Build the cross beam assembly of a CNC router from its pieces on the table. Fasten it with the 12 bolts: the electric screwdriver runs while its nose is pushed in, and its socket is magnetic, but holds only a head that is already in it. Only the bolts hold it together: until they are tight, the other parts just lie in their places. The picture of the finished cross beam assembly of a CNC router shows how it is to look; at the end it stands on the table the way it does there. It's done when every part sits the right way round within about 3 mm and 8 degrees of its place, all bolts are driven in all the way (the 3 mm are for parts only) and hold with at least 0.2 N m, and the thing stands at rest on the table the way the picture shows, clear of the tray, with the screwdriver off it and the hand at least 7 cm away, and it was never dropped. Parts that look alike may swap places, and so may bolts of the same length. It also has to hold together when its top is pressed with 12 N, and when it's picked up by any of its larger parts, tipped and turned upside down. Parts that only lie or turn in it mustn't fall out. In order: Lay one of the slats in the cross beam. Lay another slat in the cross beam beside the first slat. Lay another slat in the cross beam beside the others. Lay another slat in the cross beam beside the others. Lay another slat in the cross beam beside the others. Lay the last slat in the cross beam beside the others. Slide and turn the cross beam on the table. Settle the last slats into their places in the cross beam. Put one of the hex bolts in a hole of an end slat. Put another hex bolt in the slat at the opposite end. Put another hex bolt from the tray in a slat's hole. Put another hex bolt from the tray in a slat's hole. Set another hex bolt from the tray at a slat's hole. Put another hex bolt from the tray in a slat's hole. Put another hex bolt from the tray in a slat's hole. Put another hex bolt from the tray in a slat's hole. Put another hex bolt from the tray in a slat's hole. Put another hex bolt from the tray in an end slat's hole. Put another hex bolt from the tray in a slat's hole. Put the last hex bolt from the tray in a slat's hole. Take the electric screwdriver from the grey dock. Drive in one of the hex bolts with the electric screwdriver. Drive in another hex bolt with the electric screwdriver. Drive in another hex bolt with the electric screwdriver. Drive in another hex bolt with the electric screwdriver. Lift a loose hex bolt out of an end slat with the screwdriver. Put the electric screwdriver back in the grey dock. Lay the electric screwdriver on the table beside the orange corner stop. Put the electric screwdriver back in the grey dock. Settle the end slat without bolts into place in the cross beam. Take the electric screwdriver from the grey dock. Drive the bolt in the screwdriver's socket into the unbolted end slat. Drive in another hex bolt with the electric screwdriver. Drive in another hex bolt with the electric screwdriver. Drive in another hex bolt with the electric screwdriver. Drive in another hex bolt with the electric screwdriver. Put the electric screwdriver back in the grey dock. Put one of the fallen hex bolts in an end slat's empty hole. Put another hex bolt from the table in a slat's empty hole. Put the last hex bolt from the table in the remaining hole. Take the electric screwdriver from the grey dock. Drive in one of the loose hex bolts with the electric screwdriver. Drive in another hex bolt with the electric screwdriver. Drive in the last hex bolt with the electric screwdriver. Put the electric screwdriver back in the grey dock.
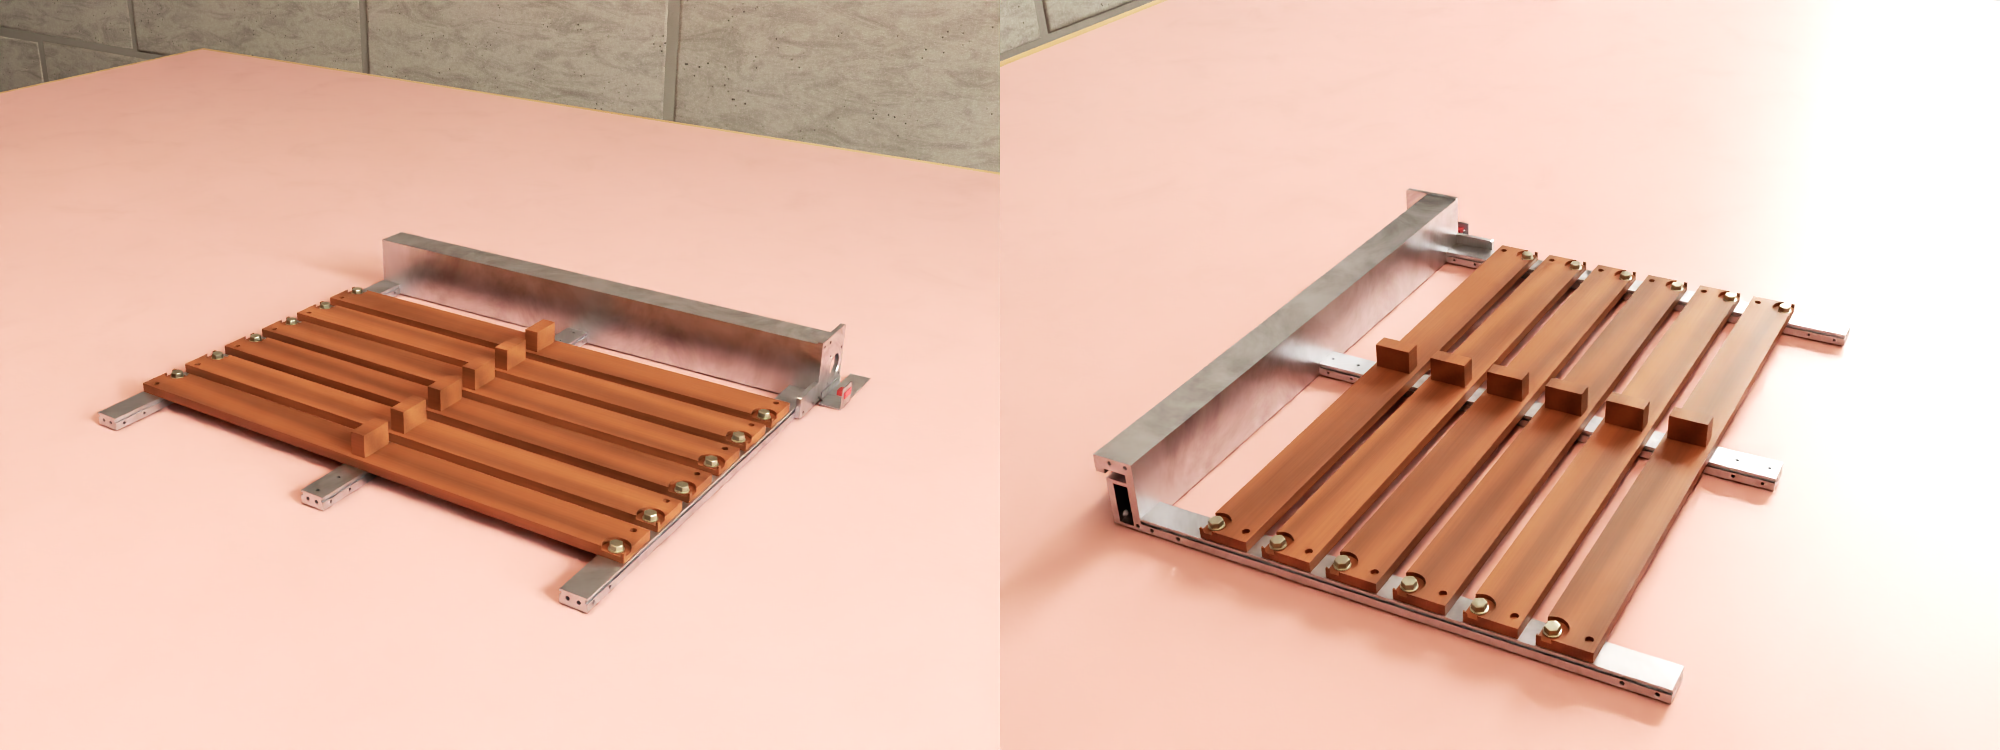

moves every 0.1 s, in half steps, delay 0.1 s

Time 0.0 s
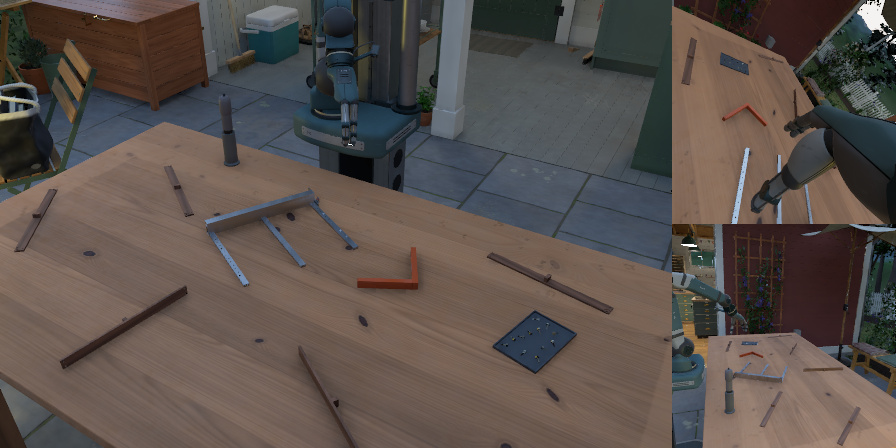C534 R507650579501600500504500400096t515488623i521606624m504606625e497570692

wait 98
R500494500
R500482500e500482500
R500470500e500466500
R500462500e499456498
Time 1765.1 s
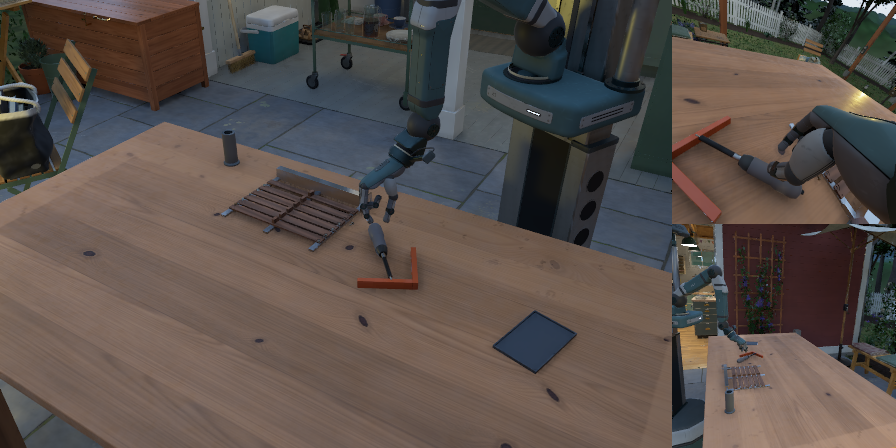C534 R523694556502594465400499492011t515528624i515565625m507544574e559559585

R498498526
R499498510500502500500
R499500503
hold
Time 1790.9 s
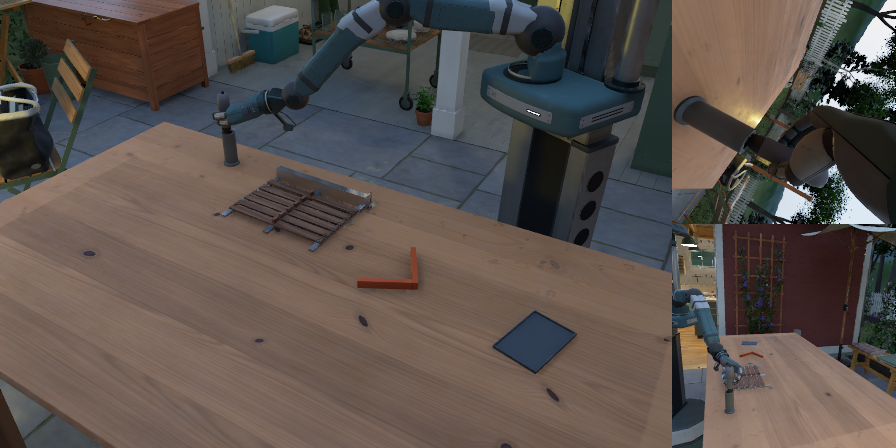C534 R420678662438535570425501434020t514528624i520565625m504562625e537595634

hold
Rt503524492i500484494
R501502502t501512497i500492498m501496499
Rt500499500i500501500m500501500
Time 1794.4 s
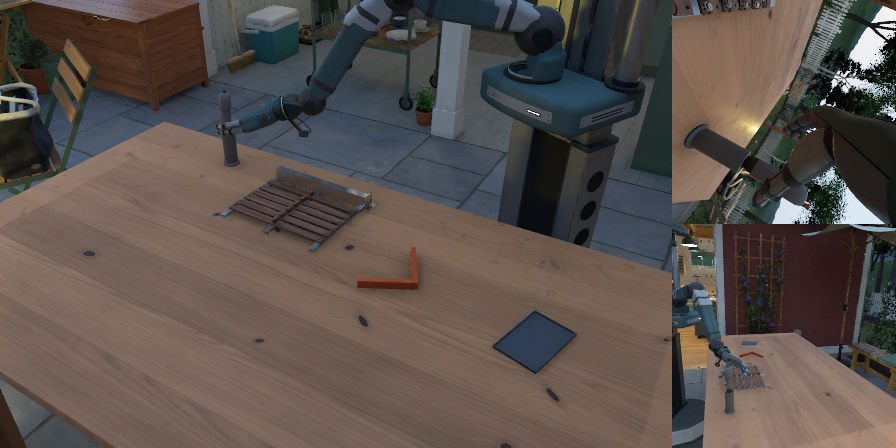C534 R431678650435535567428500430094t515492624i522601625m504602626e538586629

R504490495512496505500
R507482492519494510500
R509480491523492513500
R509482491522494511500
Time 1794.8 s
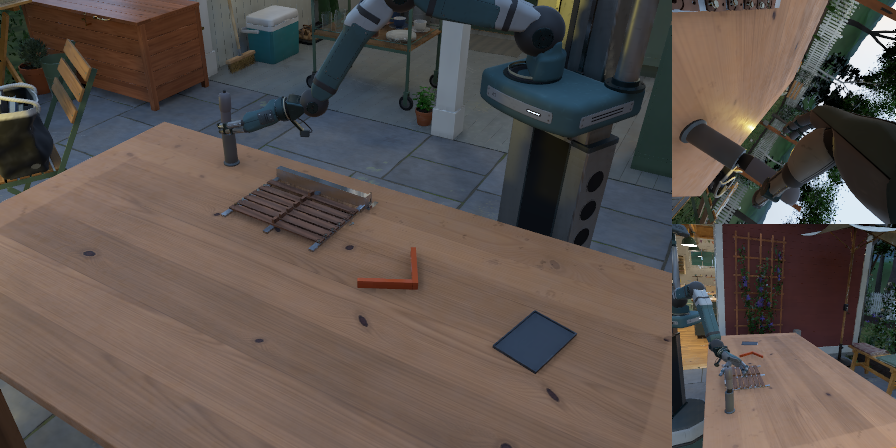C534 R432676649432527568430503429095t515492624i522601625m504602626e538585629

R509482491519494510500
R509484491515496508500
R504490495
hold
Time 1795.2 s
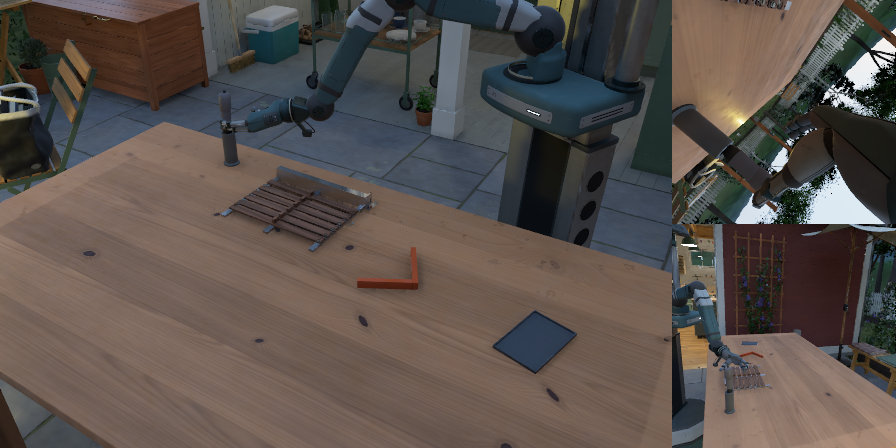C534 R433672647428513568433509427095t515492624i522601625m504602626e538585628

hold
hold
hold
hold
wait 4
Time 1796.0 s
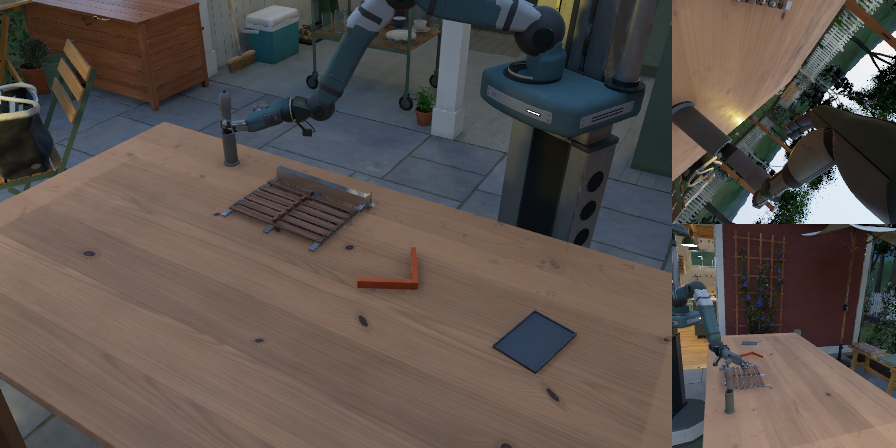C534 R433671647428512568433509427095t515492624i522601625m504602626e538584628

hold
hold
hold
hold
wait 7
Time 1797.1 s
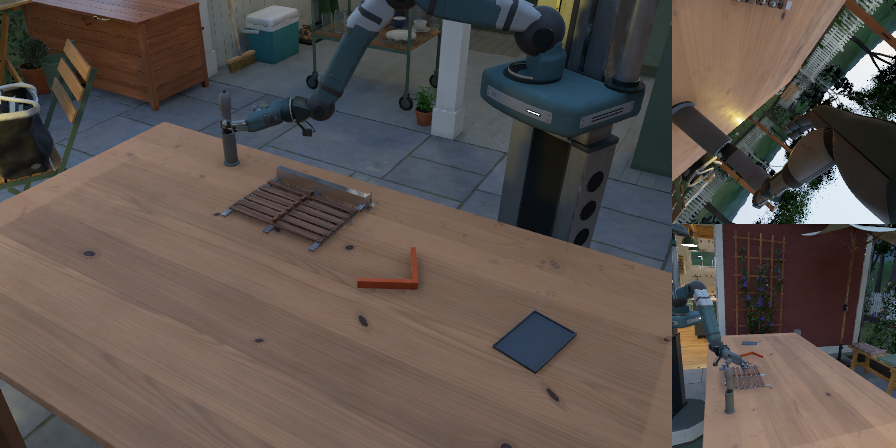C534 R433671647428512568433509427095t515492624i522601625m504602626e538584628

hold
hold
hold
hold
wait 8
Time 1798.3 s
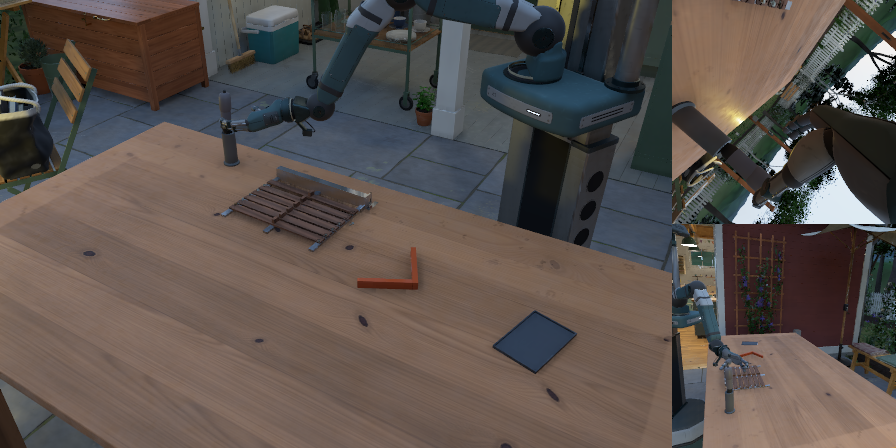C534 R433671647428512568433509427095t515492624i522601625m504602626e538584628

hold
hold
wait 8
Ri499501500m500498500
Rt500499500i497502500m500478496
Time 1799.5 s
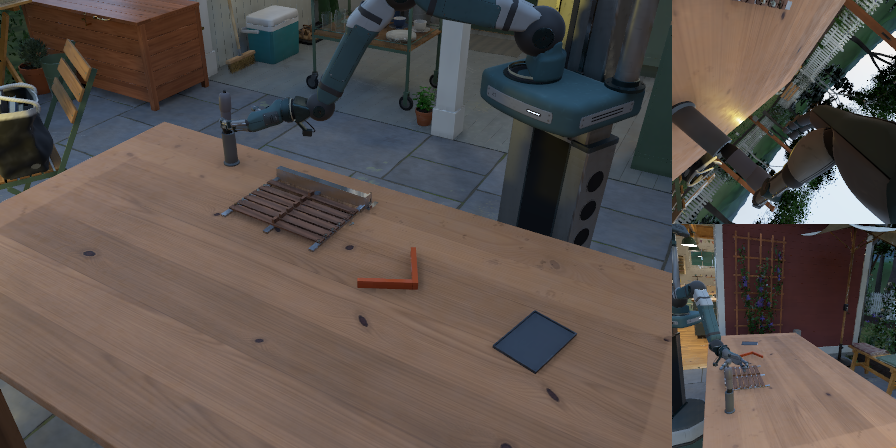C534 R433671647428512568433509427095t515492624i522601625m504602626e538584628

Rt500497499i495503499m501457482
Rt500496499i495502499m502450460
Ri497502499m502466456
Rm502486470
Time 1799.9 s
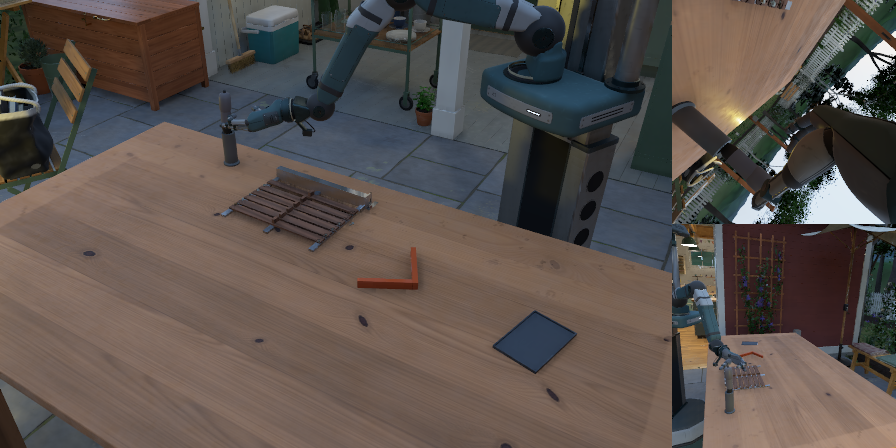C534 R433671647428512568433509427076t515490624i517604624m505558606e538584628

hold
Rm500499495
Rm500500498
hold
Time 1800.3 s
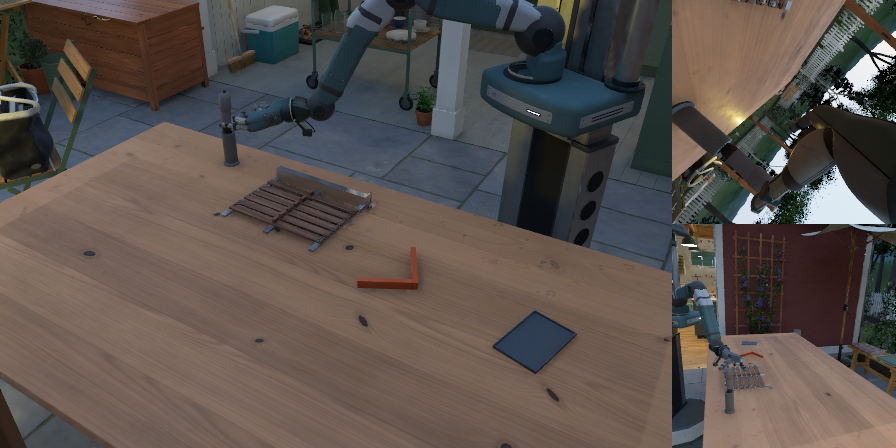C534 R433671647428512568433509427072t515488623i516605624m506544576e538584628

R500496500t500510501i499495501
R500480500493502499500t500513501i499489501
R504462503485502497500t500515501i500487501
R517450518478508494500t500512500i500487500
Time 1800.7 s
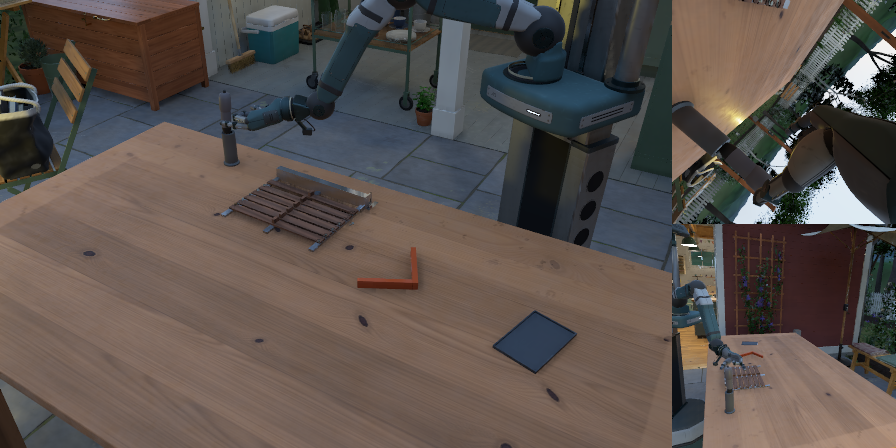C534 R433670647428514568432508427060t515496624i515599625m506544574e539583628

R532448538473512492500t500513500i500487500
R540462549469516494500t500513500i500487500
R546480552468518495500t500512500i500488500
R545490551468518495500t500510500i500488500
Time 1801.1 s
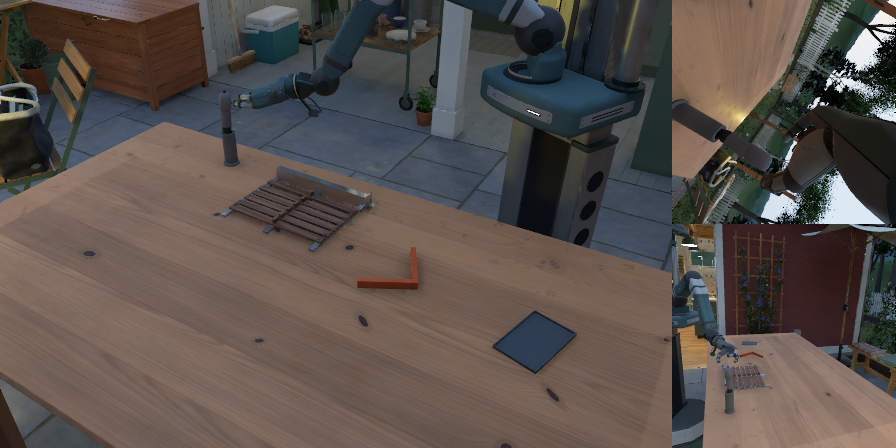C534 R440661654435530569427497432036t515512624i515582625m506544575e544569630

R544494551469518494500t500509500i500489500
R542494548470518496500t500508500i500495500
R541496546469520496500t500502500i500496500
R539496543469520496500i500499500
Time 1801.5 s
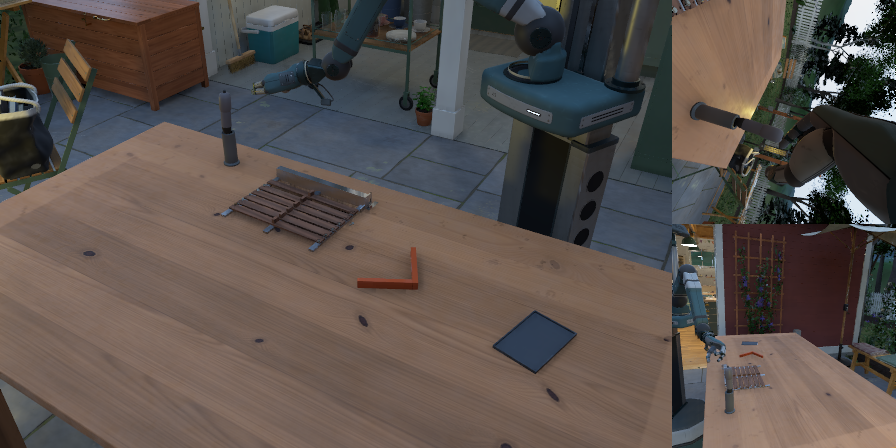C534 R450660664445549568418485445018t515524625i515569625m506544574e550562635

R538496541469520496500t500503499i500495499m500500499
R539494538469520496500t501508498i501491498m500500497
R537494535471520497500t501510498i501489498m500500497
R537496535471520497500i501493499m500500497
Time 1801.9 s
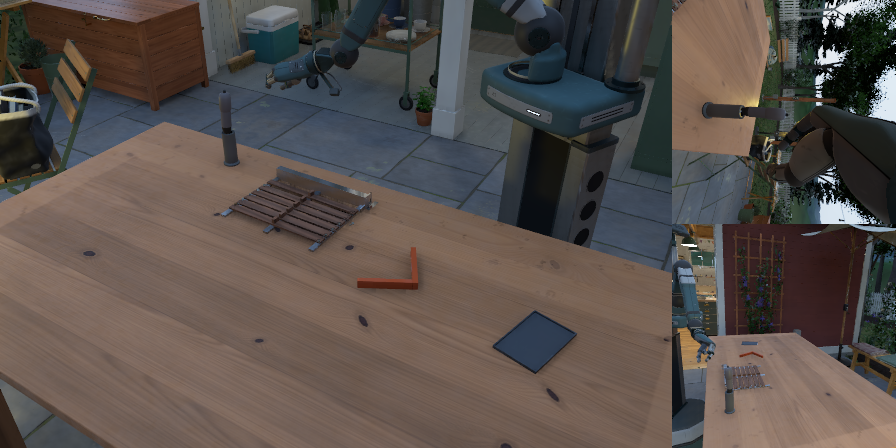C534 R458659672457566562410476462012t515527624i516564625m506544573e555556639

R536498533470522498500t499496502i499507502m500500502
R538496532470522498500t499493502
R539496531472522499500
R539494531472524499500
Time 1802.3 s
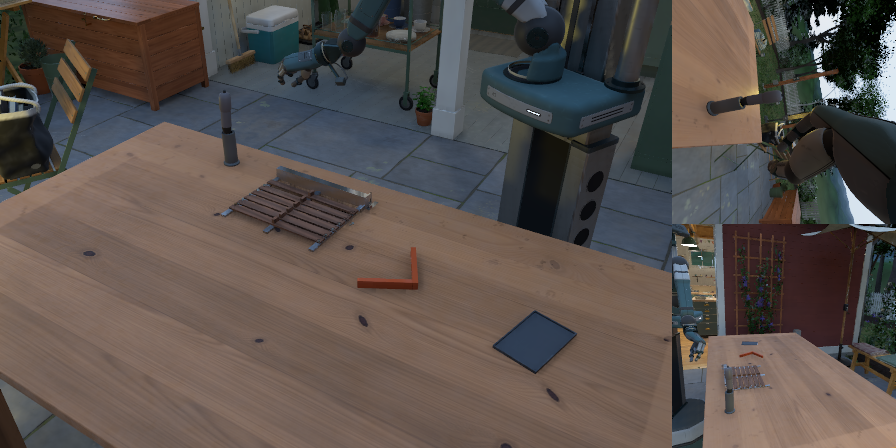C534 R467659678467579551406471484010t515529624i516565625m507544573e559552642

R540498528470524500500
R538498529473524501500
R540498528473524501500
R540498528473524501500
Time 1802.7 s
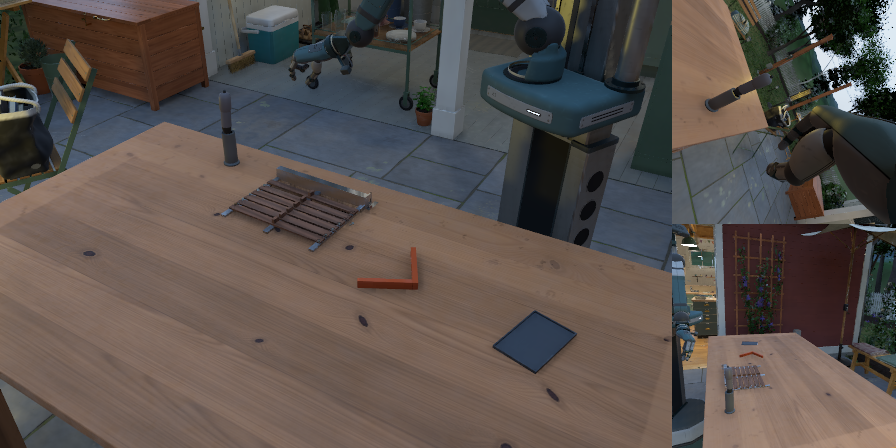C534 R476659684474589538405469507014t515526625i515567626m507544574e564548644

R540498528473526501500
R540498528473526501500
R539500527476526502500
R544502526476526502500
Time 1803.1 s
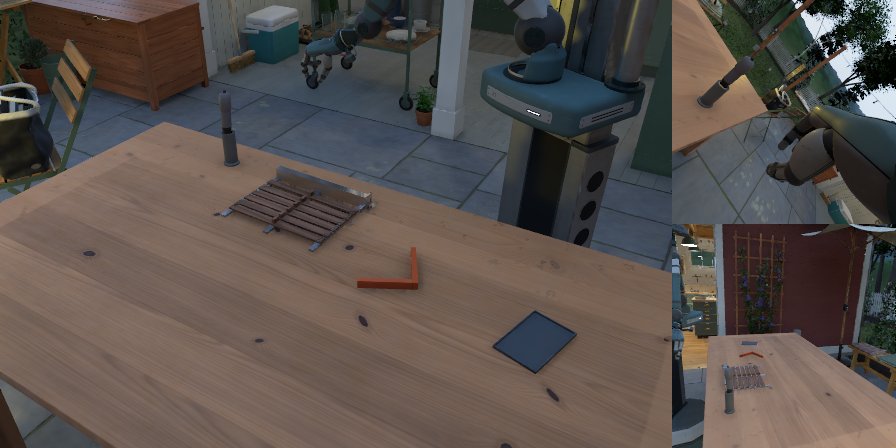C534 R484659689479595524409472531014t515526625i515567626m507544574e569545646

R544500526476526502500
R545500524476528502500
R546500523476528502500
R546498523479528502500
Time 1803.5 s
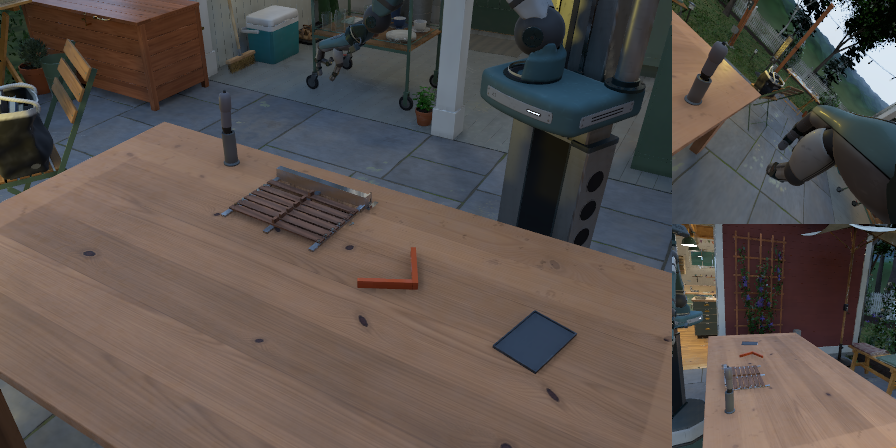C534 R494659693481598510418479554014t515526625i515567626m507544574e573542648

R549498524479528502500
R553498522479530502500
R556500520479530502500
R558502519480530504500
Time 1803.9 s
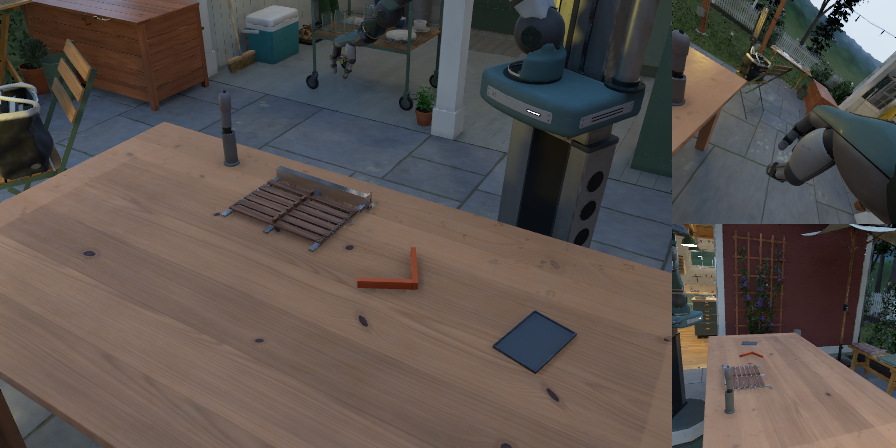C534 R504659697480598498433488573014t515526625i515567626m507544574e578540650

R561500517481530503500
R570502517483528502500
R577506517489526501500
R573522513494520501500
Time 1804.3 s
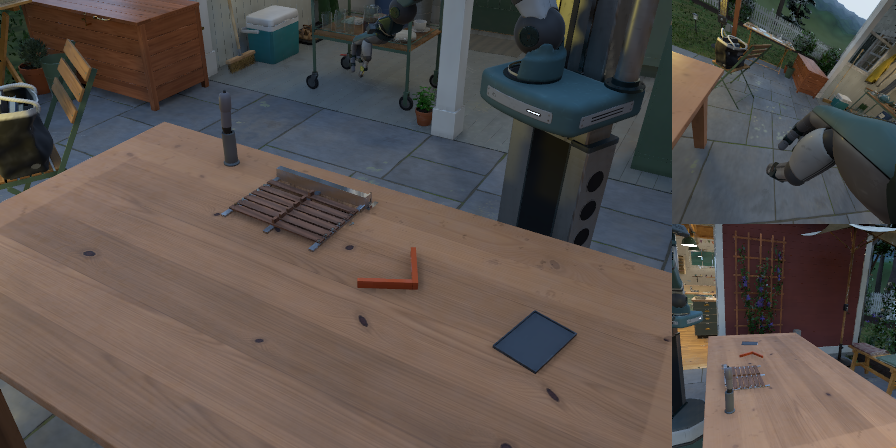C534 R517659700475596489451498587014t515526625i515567626m507544574e584537651

R558538507498512501500
R535548506500506500500
R514548506
R504532503
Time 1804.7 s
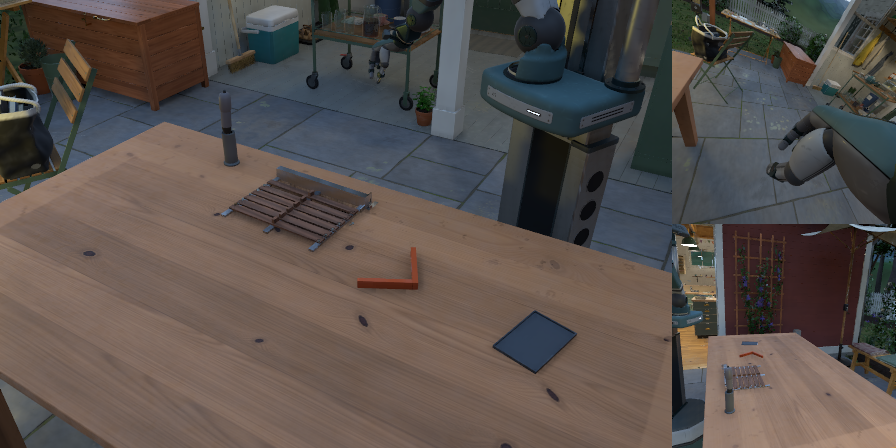C534 R529666702473596489461500592014t515526625i515567626m507544574e585538655

hold
hold
hold
R501500502
